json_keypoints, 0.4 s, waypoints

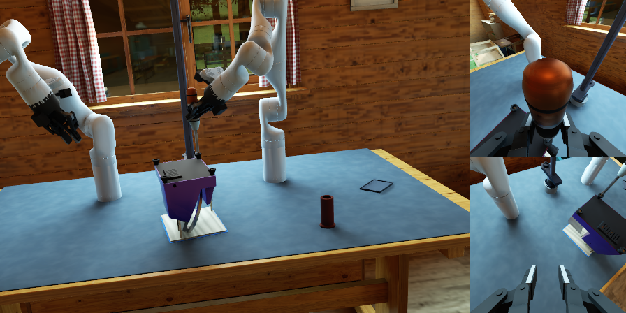R 420 -342 331, -34 35 -88, 54 84 12, 33. L 309 35 341, -59 -58 -56, -70 71 0, 35. Camera 1786 22 599, -96 8 -27, 11 99 -8
{"right": {"points": [460.7, -383.4, 436.2, 405.8, -364.0, 327.9, 434.4, -319.5, 334.5]}, "left": {"points": [379.5, 104.9, 408.2, 289.5, 54.4, 341.1, 328.0, 15.2, 341.4]}}

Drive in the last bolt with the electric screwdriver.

{"right": {"points": [460.9, -382.8, 435.8, 405.3, -363.2, 327.9, 434.0, -318.7, 334.4]}, "left": {"points": [378.0, 104.7, 408.1, 299.3, 42.7, 341.2, 314.2, 27.3, 341.3]}}
